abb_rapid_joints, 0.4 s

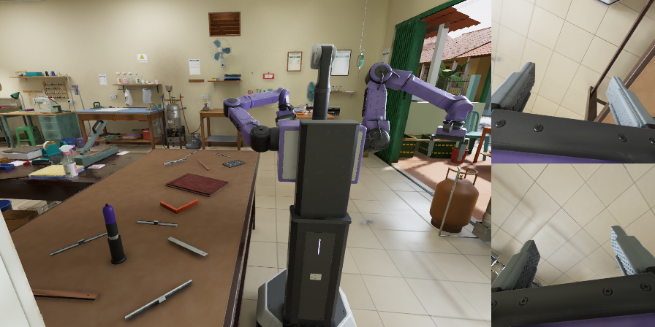R joints 156 -2 -98 125 47 -75 -55, 87 -561 268, 0 0 -100, 57 82 1, 94. L joints 119 39 83 98 87 107 -143, 469 93 301, -4 -20 -98, -21 96 -19, 94. Torso joints 680. Base. Camera -989 223 581, 94 8 -33, 9 -100 0
T_ROB_R: MoveAbsJ [156.1,-2.0,-97.7,124.5,47.4,-75.0,-55.1], vmax, fine, tool0;
T_ROB_R: g_MoveTo 94.0;
T_ROB_L: MoveAbsJ [118.6,39.0,82.8,98.3,87.0,107.5,-142.5], vmax, fine, tool0;
T_ROB_L: g_MoveTo 94.0;
Set_torso [679.9];
Set_base [0.0,0.0,0.0];

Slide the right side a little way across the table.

T_ROB_R: MoveAbsJ [156.1,-1.9,-97.8,124.5,47.4,-74.9,-55.2], vmax, fine, tool0;
T_ROB_L: MoveAbsJ [110.6,64.7,86.3,107.2,79.3,109.4,-143.8], vmax, fine, tool0;
